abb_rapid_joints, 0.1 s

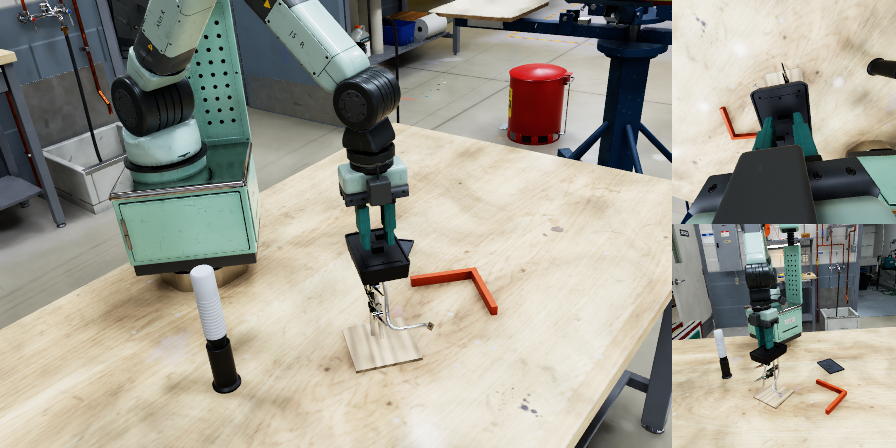R joints -42 36 8 99 -7 45 46, 336 345 228, 0 1 -100, 13 -99 -1, 27. Camera 1174 269 727, -87 2 -49, 7 99 -9
MoveAbsJ [-42.1,36.5,8.2,98.6,-6.5,45.3,45.8], vmax, fine, tool0;
g_MoveTo 26.9;

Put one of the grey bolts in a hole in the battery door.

MoveAbsJ [-42.4,34.5,8.5,98.6,-6.2,47.2,46.0], vmax, fine, tool0;
